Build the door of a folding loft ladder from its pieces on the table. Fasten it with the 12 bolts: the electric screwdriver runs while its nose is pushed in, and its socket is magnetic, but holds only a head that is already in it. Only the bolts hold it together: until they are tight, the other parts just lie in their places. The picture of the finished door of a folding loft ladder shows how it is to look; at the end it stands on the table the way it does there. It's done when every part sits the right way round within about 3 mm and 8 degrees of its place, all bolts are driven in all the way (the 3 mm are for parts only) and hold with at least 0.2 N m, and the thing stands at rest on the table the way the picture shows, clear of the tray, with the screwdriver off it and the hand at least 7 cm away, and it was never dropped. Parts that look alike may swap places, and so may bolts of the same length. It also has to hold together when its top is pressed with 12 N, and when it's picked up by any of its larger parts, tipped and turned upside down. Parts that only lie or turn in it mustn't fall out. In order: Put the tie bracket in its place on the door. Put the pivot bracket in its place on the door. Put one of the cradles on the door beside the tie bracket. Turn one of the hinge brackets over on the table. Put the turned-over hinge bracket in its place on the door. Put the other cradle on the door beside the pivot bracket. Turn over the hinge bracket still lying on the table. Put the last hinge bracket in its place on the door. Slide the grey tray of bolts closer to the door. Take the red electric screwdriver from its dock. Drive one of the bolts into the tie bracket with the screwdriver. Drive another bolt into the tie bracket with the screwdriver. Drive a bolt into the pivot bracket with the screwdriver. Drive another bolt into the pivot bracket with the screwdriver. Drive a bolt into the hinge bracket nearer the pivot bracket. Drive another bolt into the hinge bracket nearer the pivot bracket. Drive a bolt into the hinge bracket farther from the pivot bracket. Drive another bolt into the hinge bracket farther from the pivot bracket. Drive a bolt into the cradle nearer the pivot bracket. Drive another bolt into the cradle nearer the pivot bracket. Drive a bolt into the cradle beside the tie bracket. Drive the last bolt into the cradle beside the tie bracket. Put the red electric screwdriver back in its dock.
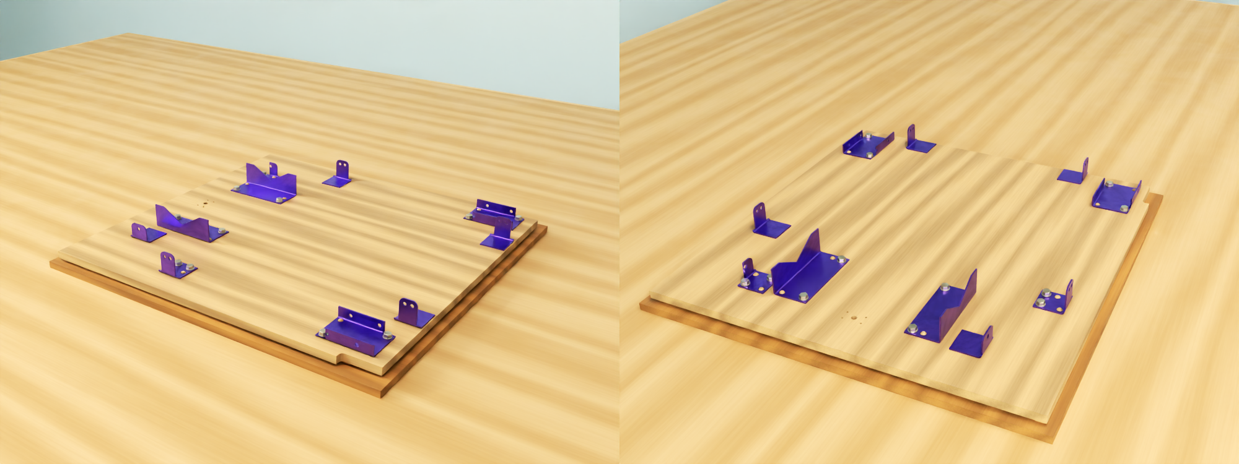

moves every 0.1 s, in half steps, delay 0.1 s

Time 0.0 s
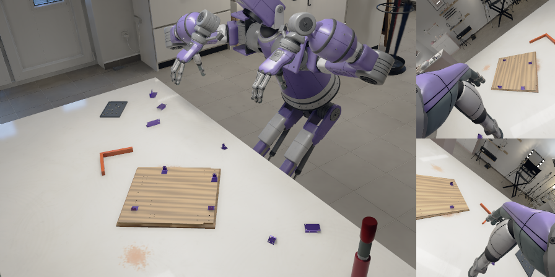C533 R470680630500600500415500447096t515488623i521606624m504606625r487607622e453664700 L537658550500600500584500554096t515512623i521394624m504394625r487393622e622649565

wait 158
Li499500500m500513500r500505501
Li496500500m500539491r500528499
Li495500500m501556468r501560477
Li495500500m502546454r502559452
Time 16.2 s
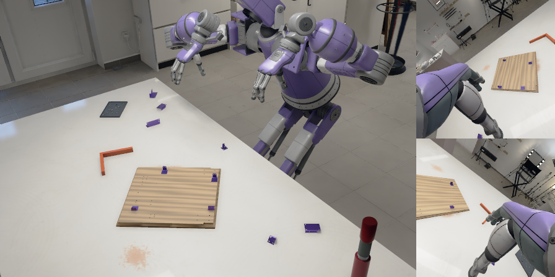C533 R470680630500600500415500447096t515488623i521606624m504606625r487607622e453664700 L537658550500600500584500554089t515512623i519395624m504422621r487412622e622649565

Lm502523460r505534448
Lm501506479r502508467
Lr500501491
Lr500500497
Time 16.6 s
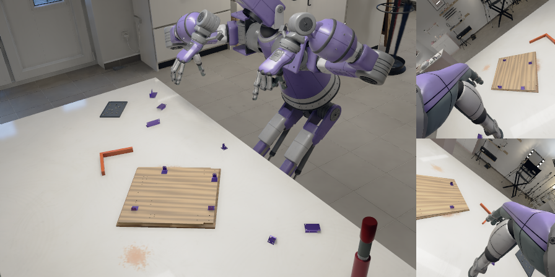C533 R470680630500600500415500447096t515488623i521606624m504606625r487607622e453664700 L537658550500600500584500554072t515512623i515395624m506456575r490460568e622649565

hold
R496500507
R488498517500496500500e496484534
R477496534500492500500e495472567
R467490553500490500500e499470595
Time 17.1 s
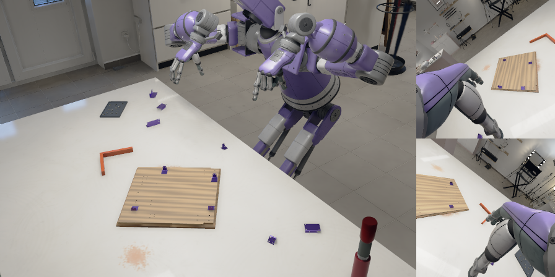C533 R469680632500600500416500445096t515488623i521606624m504606625r487607622e452663703 L537658550500600500584500554072t515512623i515395624m506456575r490460567e622649565

R453486570500486500500e508470621
R441490581500482500500
R436490589500480498500
R437482591500480500500e534512619
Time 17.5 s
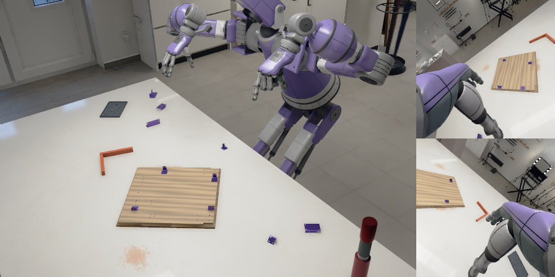C533 R458677647500600500423500436096t515488623i521606624m504606625r487607622e453658725 L537658550500600500584500554072t515512623i515395624m506456575r490460567e622649565

R437484593500480500500
R438484588500480500500
R436486589500480500500
R435482591500480500500
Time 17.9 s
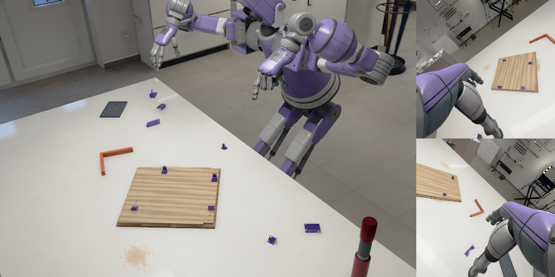C533 R445674666500600500434500425096t515488623i521606624m504606625r487607622e461661749 L537658550499600500584500554072t515512623i515395624m506456575r490460567e622649564

R438484588500482500500
R446486578500484500500
R459490561502488501500
R472492539502492501500
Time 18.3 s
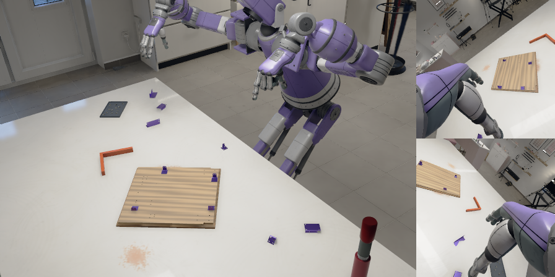C533 R433671683500600500444500417096t515488623i521606624m504606625r487607622e470662761 L537658550500600500584500554072t515512623i515395624m506456575r490460567e622649564

R484496520502494500500
R494500510
R499500502500500500500
R500500500
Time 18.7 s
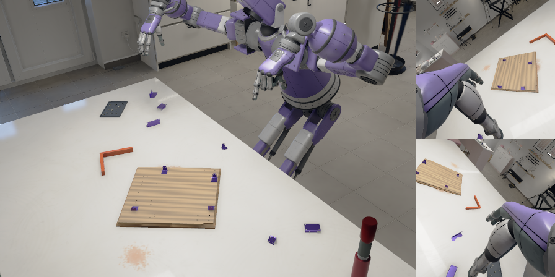C533 R430670688501600501447501415096t515488623i521606624m504606625r487607622e471662763 L537658550500600500584500554072t515512623i515395624m506456575r490460567e622649565

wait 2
L500502500
L498508500500502500500
L494516501500506500500
L490526500500510500500e501516498
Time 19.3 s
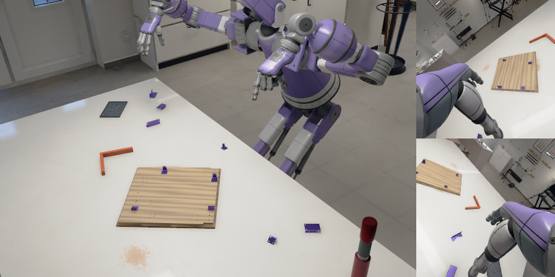C533 R430670687500600500446501416096t515488623i521606624m504606625r487607622e471662763 L537659550500600500584500554072t515512623i515395624m506456575r490460567e622650564

L486536503500516500500
L481544508500520500500e496530493
L476552512498524500500e494534491
L470558519498528500500
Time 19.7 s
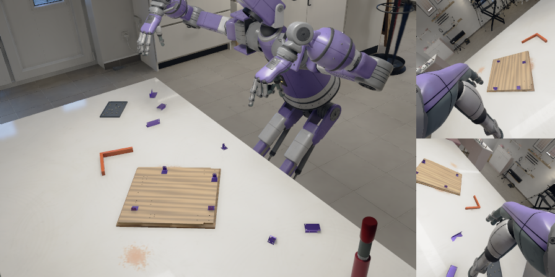C533 R430670687500600500446501416096t515488623i521606624m504606625r487607622e471662763 L535666551500600500589500545072t515512623i515395624m506456575r490460567e621654563

L461562527499532502500e483544488
L454566539497538503500e476546485
Re500500500 L446564550495542505500
L441562563493546506500e461544482
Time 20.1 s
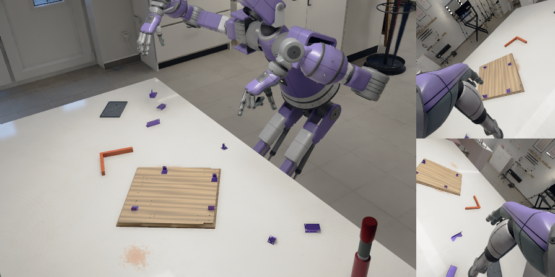C533 R430670687500600500446501416096t515488623i521606624m504606625r487607622e471661763 L527679556499600498597502523072t515512623i515395624m506456575r490460566e618663561

Re497508497 L441560573493550506500e457540481
L443552581492552508500e455530484
L445548591490554509500e451524485
L452542593490552509500e450518487
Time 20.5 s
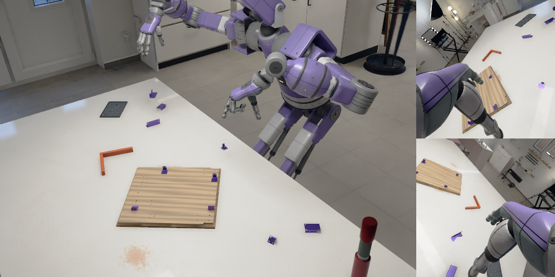C533 R430670687500600501446501416096t515488623i521606624m504606625r487607622e471662763 L514691571493600494599506487072t515512623i515395624m506456575r490460566e609671557

L459538596490552509500e448512487
L466536594490550509500e450506489
L476530590490548509500e453502490
L484524580490542509500e457498493
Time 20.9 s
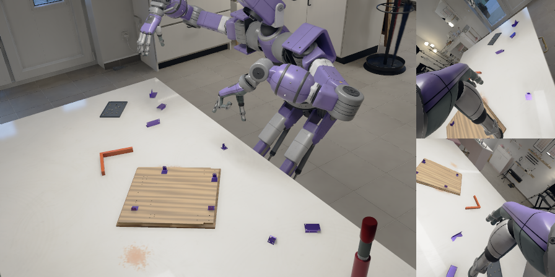C533 R430670687500600501446501416096t515488623i521606624m504606625r487607622e471662763 L505699590484598490587508451072t515512623i515395624m506456575r490460566e597674554

L490524570492538508500e462496494
L495520559491534506500e468494495
L499516548493528504500e472494496
L500510535495520503500
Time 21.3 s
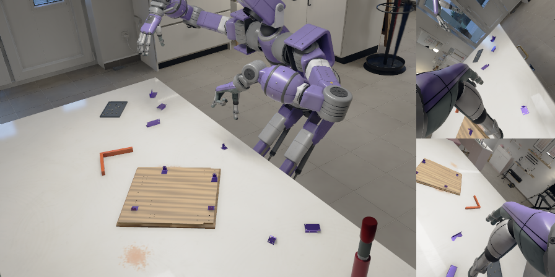C533 R430670687501600501446501416096t515488623i521606624m504606625r487607622e471662763 L502704605476596488569508428072t515512623i515395624m506456575r490460566e589673553

L501508522499512502500
L501504512e496496499
L501502504500502500500
hold
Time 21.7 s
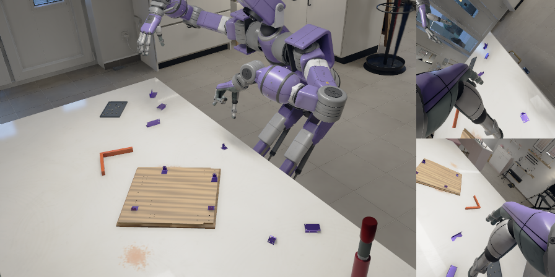C533 R430670687500600501446501416096t515488623i521606624m504606625r487607622e471662763 L502706611473596488561507421072t515512623i515395624m506456575r490460566e586673553

hold
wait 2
Lt500495502i500510502
L500504500t500490502i500516502
L500510500t500489501i500516501
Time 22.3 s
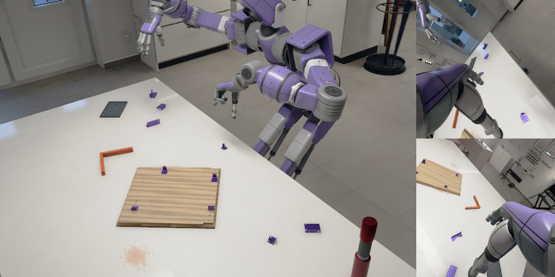C533 R430670687500600500446501416096t515488623i521606624m504606625r487607622e471662763 L502706610473596488561507421066t515510624i515400625m506456575r490460566e586672553

L500516500t500488500i500511500
L500522500t500490500i500511500
L500528498t500489500i500512500
L500530498t500489500i500511500
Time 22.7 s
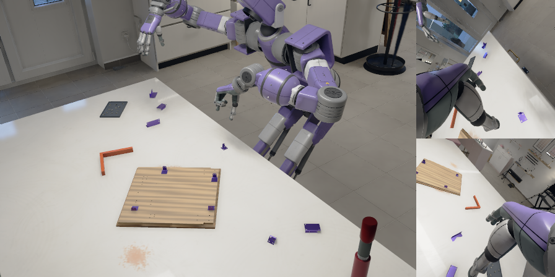C533 R430670687500600500446501416096t515488623i521606624m504606625r487607622e471662763 L502710611473596488561507421043t515495625i515418626m506456575r490460566e586674553

L500532500t500490500i500512500
L500530500t500490500i500512500
L500530502t500491500i500506500
L500528502t500490500i500505500
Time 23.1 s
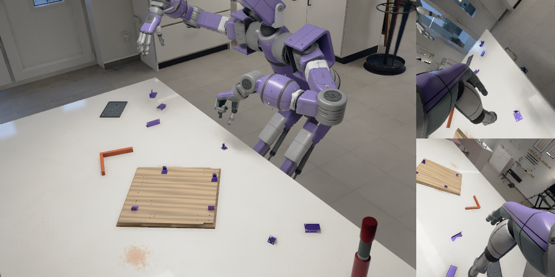C533 R430670687500600500446501416096t515488623i521606624m504606625r487607622e471662763 L502716610473596488561507421023t515483625i515432626m506457575r490460566e587677553

L500530500t500489500
L500530498t500493498i501512497m500500499r500500499
L500532500t501481494i503522492m500500497r500500497
L500530500t500499500i500499500m500500499r500499500
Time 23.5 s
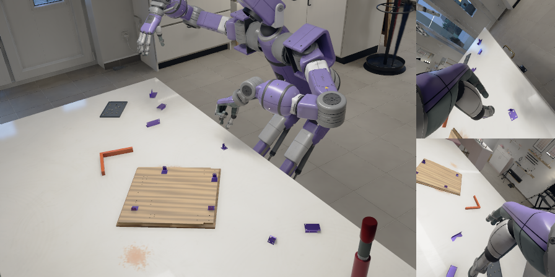C533 R430670687500600500446501416096t515488623i521606624m504606625r487607622e471662763 L502723610473596488561507421008t515471624i516440624m506457574r490460566e588679554

L500532500m500500501r500500501
L500530498t499507503
L500526500
L500522500
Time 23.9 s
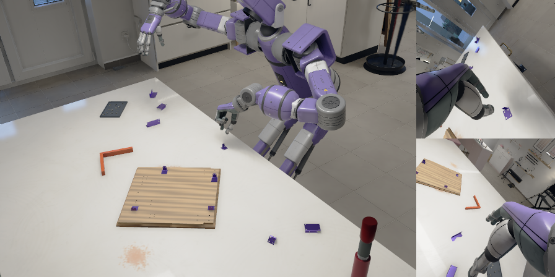C533 R430670687500600500446501416096t515488623i521606624m504606625r487607622e471662763 L502729610473596488561507421009t515470624i516437625m506456574r490460566e588682554

L500516500
L500508500
hold
hold
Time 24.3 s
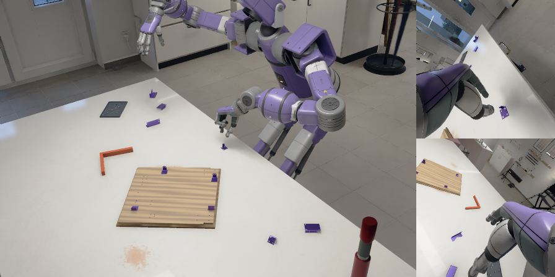C533 R430670687500600500446501416096t515488623i521606624m504606625r487607622e471662763 L502732610473596488561507421009t515471625i516436625m506456574r490460566e588683555

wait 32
L500504500
L498510499
L498520499
L495532497500498500500
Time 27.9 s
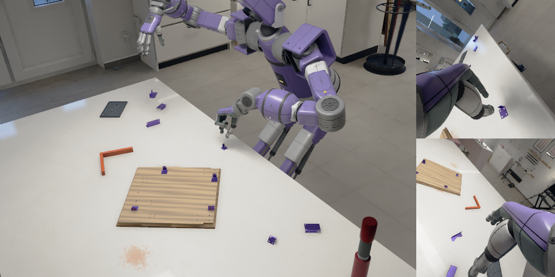C533 R430670687500600500446501416096t515488623i521606624m504606625r487607622e471662763 L501733610473596488561507421009t515471625i516436625m506456574r490460566e588684555

L495540497
L496542499499498502500e497512503
L496538499
L496528499
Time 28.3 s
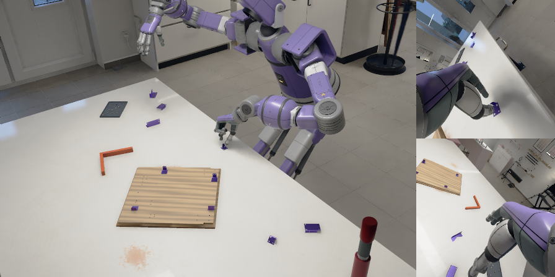C533 R430670687500600501446501416096t515488623i521606624m504606625r487607622e471662763 L501741610473595487562507422009t515471625i516436625m506456574r490460566e588687555

L498520499
L500512500
L500508500
hold
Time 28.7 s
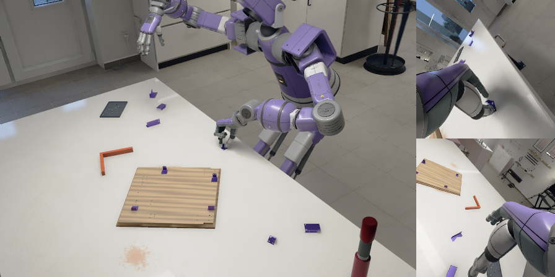C533 R430670687500600500446501416096t515488623i521606624m504606625r487607622e471662763 L500745610472595487562507422009t514471625i516436625m506456574r490460566e587688556

Lt501500500
hold
Lt502500500
hold
L500504500
L500500500
Lt501495500i500504500
hold
L500500500t500495500i500504500
Lt500495500i500504500
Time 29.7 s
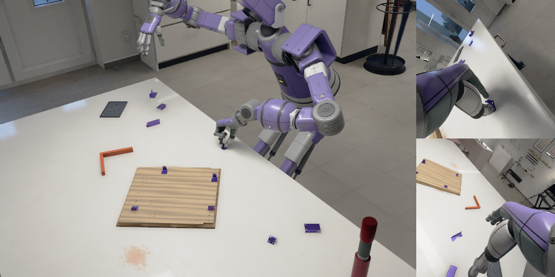C533 R430670687500600500446501416096t515488623i521606624m504606625r487607622e471662763 L500745610473595487562507422005t515468624i516439625m506456574r490460566e587689556

Lt500496500i501504500
Lt500495500i501505500
Lt500495500i501505500
Lt500495500i500505500
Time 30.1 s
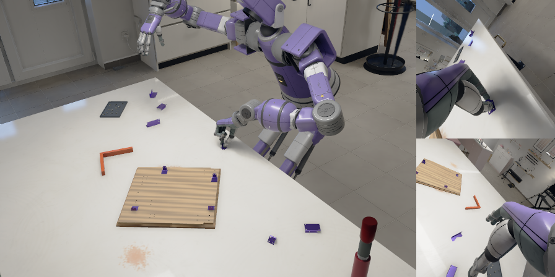C533 R430670687500600500446501416096t515488623i521606624m504606625r487607622e471662763 L500745610473595487562507422000t515463624i516444625m506456574r490460566e587688556

Lt500499500i500503500
Lt501495498i501506498m500500498r500500498
Lt500494498m500500497r500500497
Lt501492498i501506498m500500497
